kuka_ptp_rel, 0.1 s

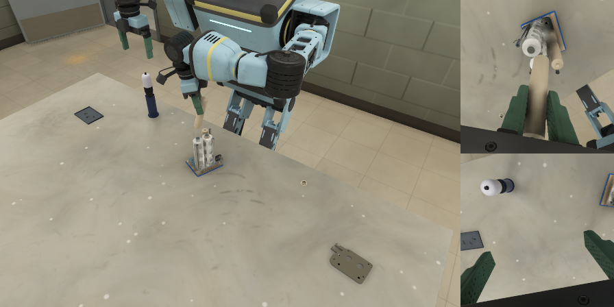R joints 1 138 34 127 -50 68 -128, 358 -243 361, 0 0 -100, 0 100 0, 110. L joints 116 18 -90 106 -79 101 33, 388 53 256, -11 17 -98, -83 -56 -1, 23. Torso joints 452. Base. Camera 1040 637 853, -60 -43 -67, -58 81 0

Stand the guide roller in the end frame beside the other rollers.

R: PTP_REL {A1 0.60, A2 -0.20, A3 0.13, A4 -0.05, A5 0.21, A6 0.42, A7 -0.09}
L: PTP_REL {A1 1.51, A2 -1.09, A3 -1.14, A4 -1.44, A5 1.37, A6 -0.12, A7 -0.48}
L: GRIP(0.3)
SET_torso({t1 -2.1})
